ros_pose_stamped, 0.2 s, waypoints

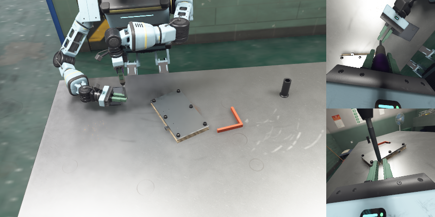R 477 -92 103, 18 98 -8, 98 -18 0, 14. L 479 -85 263, 0 0 -100, -99 -17 0, 34. Base. Camera 1749 168 1287, -70 -4 -71, 2 100 -8
right_pose: {position: {x: 0.4775, y: -0.0920, z: 0.1028}, orientation: {x: -0.565, y: -0.469, z: -0.521, w: 0.435}}
right_gripper: {position: 0.0143}
left_pose: {position: {x: 0.4795, y: -0.0849, z: 0.2629}, orientation: {x: 0.763, y: -0.646, z: -0.001, w: 0.001}}
left_gripper: {position: 0.0342}
base: {forward: 0.0000, left: 0.0000, turn_left: 0.000}

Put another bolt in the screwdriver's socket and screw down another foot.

right_pose: {position: {x: 0.4775, y: -0.0919, z: 0.1031}, orientation: {x: -0.565, y: -0.469, z: -0.521, w: 0.435}}
left_pose: {position: {x: 0.4785, y: -0.0855, z: 0.2729}, orientation: {x: 0.763, y: -0.646, z: -0.001, w: 0.001}}
left_gripper: {position: 0.0003}
